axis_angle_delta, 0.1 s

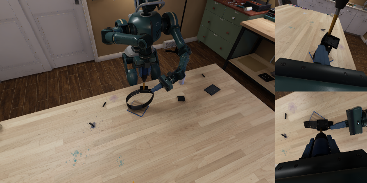R 562 -240 1085, -2 1 -100, 9 100 1, 38. L 579 -180 939, 5 -94 -34, -100 -5 -1, 0. Base. Camera 1221 -545 1691, -64 26 -72, 37 93 0

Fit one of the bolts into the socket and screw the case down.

right position: 0.0 -0.1 -0.2; rotation: 0.01 -0.51 -0.86 0.1; gripper: 2.8
left position: 0.0 0.0 -0.1; rotation: 0.99 -0.15 0.03 0.2; gripper: 0.0
base: 0.0 0.0 0.0
